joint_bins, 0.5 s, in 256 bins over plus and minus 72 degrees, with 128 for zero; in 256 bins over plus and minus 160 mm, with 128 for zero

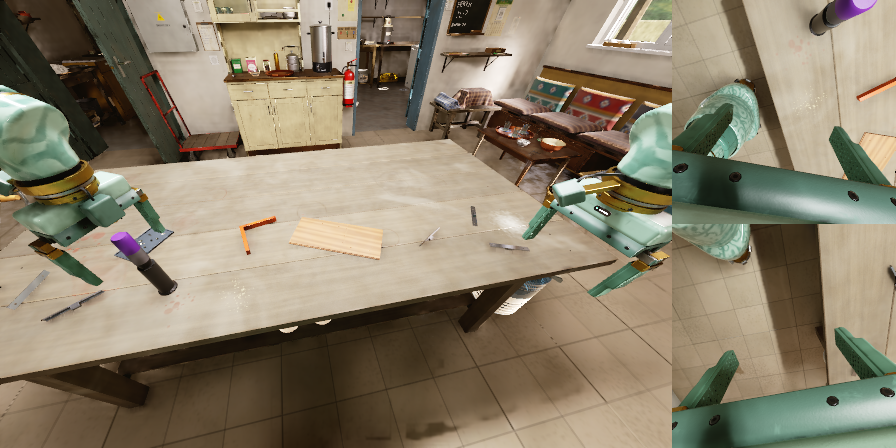R joints 111 75 -90 116 -125 124 -107, 411 -371 1039, 0 0 -100, 97 26 0, 110. L joints 107 76 -85 117 -127 125 -107, 411 369 1040, 0 0 -100, 97 -26 0, 110. Torso joints 296. Base. Camera 166 1 1337, 73 2 -68, 2 -100 0

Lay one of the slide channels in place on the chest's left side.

128 128 128 128 128 128 128 255 128 128 128 128 128 128 128 255 128 181 101 134
